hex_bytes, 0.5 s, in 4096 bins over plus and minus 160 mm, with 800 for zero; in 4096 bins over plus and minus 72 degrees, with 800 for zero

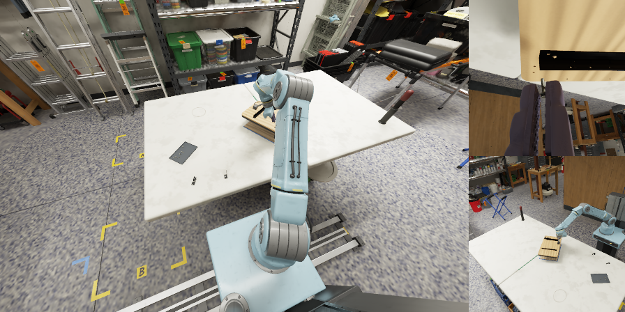R 221 556 709, 41 89 -18, 35 2 94, 6. Base. Camera 710, 0 78 62, 100 0 0

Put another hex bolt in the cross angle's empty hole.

7978518BF82A80A8D4E6C800800800
